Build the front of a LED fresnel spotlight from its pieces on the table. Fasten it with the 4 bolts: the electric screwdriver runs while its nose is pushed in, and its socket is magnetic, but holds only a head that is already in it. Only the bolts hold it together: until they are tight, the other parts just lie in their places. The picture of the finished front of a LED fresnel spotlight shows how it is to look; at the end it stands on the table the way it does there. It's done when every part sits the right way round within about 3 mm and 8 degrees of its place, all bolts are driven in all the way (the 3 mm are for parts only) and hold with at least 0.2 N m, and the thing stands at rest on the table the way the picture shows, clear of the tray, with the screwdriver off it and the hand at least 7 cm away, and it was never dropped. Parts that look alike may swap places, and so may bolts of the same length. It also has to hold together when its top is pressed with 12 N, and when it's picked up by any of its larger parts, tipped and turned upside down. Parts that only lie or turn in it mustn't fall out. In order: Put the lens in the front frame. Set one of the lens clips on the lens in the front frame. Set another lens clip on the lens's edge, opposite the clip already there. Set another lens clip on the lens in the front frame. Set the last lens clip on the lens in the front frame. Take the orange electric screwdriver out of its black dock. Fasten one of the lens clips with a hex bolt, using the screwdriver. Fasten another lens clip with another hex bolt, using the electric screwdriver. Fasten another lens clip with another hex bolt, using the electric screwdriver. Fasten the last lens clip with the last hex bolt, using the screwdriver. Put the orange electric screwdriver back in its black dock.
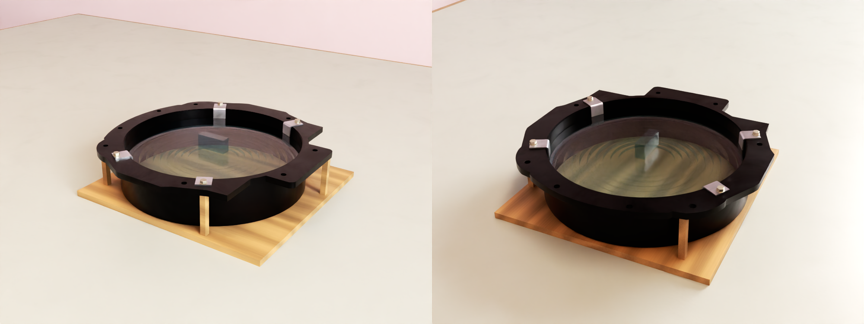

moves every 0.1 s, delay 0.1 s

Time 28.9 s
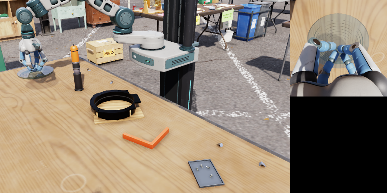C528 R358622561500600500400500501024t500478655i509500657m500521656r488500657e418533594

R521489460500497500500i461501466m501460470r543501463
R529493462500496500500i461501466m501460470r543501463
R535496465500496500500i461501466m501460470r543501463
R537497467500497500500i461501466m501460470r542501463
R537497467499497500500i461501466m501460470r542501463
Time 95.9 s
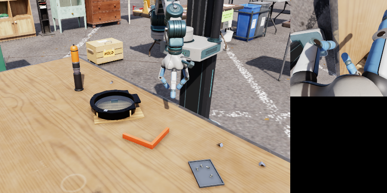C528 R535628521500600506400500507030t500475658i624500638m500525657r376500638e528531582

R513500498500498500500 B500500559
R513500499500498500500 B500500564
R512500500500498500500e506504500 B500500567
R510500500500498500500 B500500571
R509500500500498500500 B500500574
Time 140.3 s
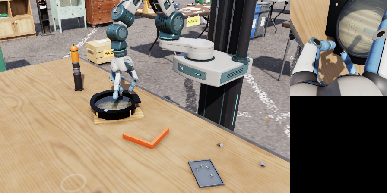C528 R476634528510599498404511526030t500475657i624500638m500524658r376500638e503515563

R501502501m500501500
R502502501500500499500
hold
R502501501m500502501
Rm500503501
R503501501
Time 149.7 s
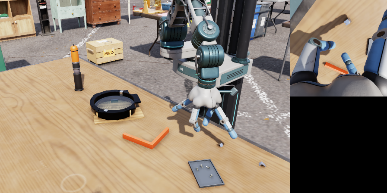C528 R552634450500600502431501428030t500475657i624500638m500525657r376500638e541526506

R515505484499495500500
R507502493499497500500
R502500498
hold
hold
hold
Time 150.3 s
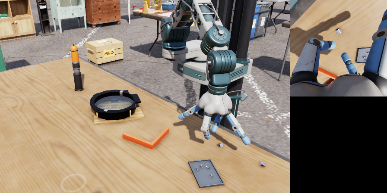C528 R559637442500600501439500421030t500475657i624500638m500525657r376500638e546531499

hold
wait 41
R501500500500501500500
R506504502500504500500
R511508504500508500500
R516512505500511500500
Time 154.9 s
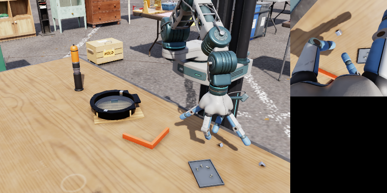C528 R560637443500600501437500423030t500475657i624500638m500525657r376500638e546531499

R517513505500513500500
R514510504500510500500
R509506503500507500500
R504503502
hold
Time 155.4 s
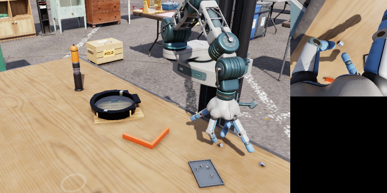C528 R567643445500600501423500437030t500475657i624500638m500525657r376500638e551532498

hold
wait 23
R501502499
R503505497
R504507495
R504507494
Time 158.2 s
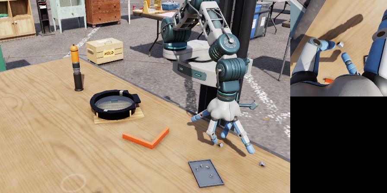C528 R568644444500600501423501436030t500475657i624500638m500525657r376500638e551533497

R503505496
R501504499
R500503500
R500503500
hold
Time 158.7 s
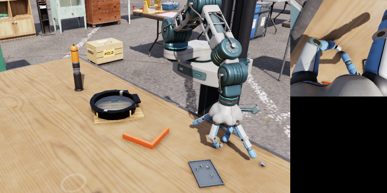C528 R569647443500600501423500436030t500475657i624500638m500525657r376500638e552536495

hold
Rt500505500m500495500
hold
Rt500505500m500495500
Rt500505500m500495500
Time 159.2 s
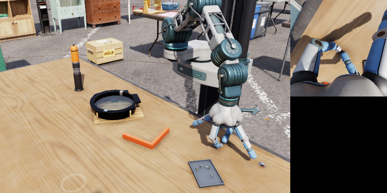C528 R569648443500600501423500436024t500479657i624500638m500521657r376500638e553536495

Rt500505500m500495500
Rt500505500m500495500
Rt500505500m500495500
Rt500505500m500495500
Rt500501499m500498499
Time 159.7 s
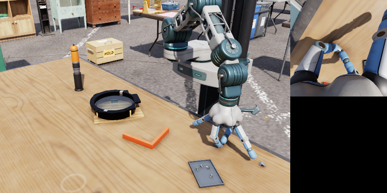C528 R569648443500600501423500436009t500487658i624500638m500514658r376500638e553536495

Rt500505497i499500501m500492495r501500501
Rt500506497i498500502m500490495r502500502
Rr503500502
Ri498500502r502500502
Rt500503499m500495498r503500502
Rt500504498i498500502m500494497r505500504
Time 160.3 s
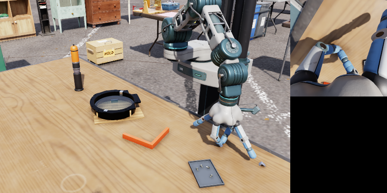C528 R569647443500600501423500436000t500491656i622500640m500508655r379500640e553536495

Rt500505498m500493497
Rt500505497m500492495r504500503
Rt500505497i498500501m500491495r503500502
Rt500506497m500490494r503500502
Ri498500502m500489493r502500502
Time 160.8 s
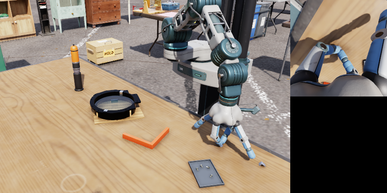C528 R569647443500600501423500436000t500492655i619500643m500508655r385500645e552536495

Rt500507496i494500504m500488493r502500502
R500499501t500508496m500486492
R500495501t500509495i496500503m500485491r502500501
R497489503i497500502m500484490
R490485507t500510493m500484489r501500501
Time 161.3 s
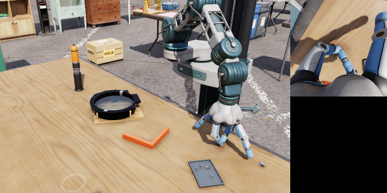C528 R569646443500600501423501436000t500492656i613500647m500507655r387500647e552535495

R480484513499500499500t500511493i497500502m500482488r502500501
R471484519499499499500t500512493
R466482523t500513492i498500501m500480487r501500500
R464480525i498500501m500479486r502500501
R462480526500499500500t500514491i498500501m500478485
